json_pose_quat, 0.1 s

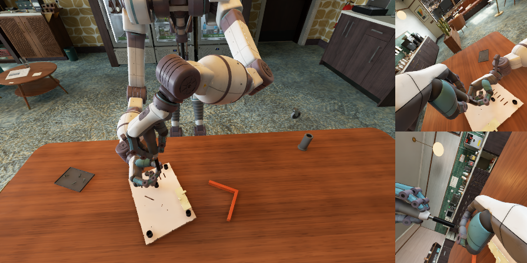R 735 -85 932, 26 94 21, 97 -25 -7, 0, tips 25 51 133, 28 67 135, 9 55 79. L 737 -88 1065, 6 9 -99, -26 96 7, 18, tips 22 -38 152, 34 -79 154, 9 -74 154. Base. Camera 1112 38 1487, -73 3 -68, 5 100 -2
{"right": {"position": [0.735, -0.085, 0.932], "rotation": [0.494, -0.514, -0.362, -0.601], "gripper": 0.000, "thumb": [0.025, 0.051, 0.133], "index": [0.028, 0.067, 0.135], "middle": [0.009, 0.055, 0.079]}, "left": {"position": [0.737, -0.088, 1.065], "rotation": [0.037, -0.132, 0.990, 0.039], "gripper": 0.018, "thumb": [0.022, -0.038, 0.152], "index": [0.034, -0.079, 0.154], "middle": [0.009, -0.074, 0.154]}, "base": [0.000, 0.000, 0.000]}

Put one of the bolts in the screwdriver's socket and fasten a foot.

{"right": {"rotation": [0.494, -0.515, -0.362, -0.600], "thumb": [0.026, 0.057, 0.130], "index": [0.029, 0.059, 0.130], "middle": [0.008, 0.055, 0.079]}, "left": {"position": [0.737, -0.088, 1.063], "rotation": [0.037, -0.133, 0.990, 0.039], "gripper": 0.003, "thumb": [0.027, -0.070, 0.140], "index": [0.030, -0.054, 0.144], "middle": [0.009, -0.067, 0.152]}}
